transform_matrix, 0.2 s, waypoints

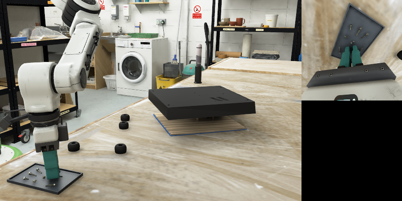R 737 -329 21, 4 3 -100, -67 74 0, 10. Base. Camera 1252 -825 375, -44 86 -26, 89 45 0
matrix: -0.738 -0.674 0.039 0.737 -0.673 0.739 0.034 -0.329 -0.051 -0.001 -0.999 0.021; gripper: 0.010
base: 0.000 0.000 0.000

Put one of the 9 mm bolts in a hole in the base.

matrix: -0.737 -0.675 0.040 0.737 -0.674 0.738 0.033 -0.328 -0.051 -0.003 -0.999 0.017
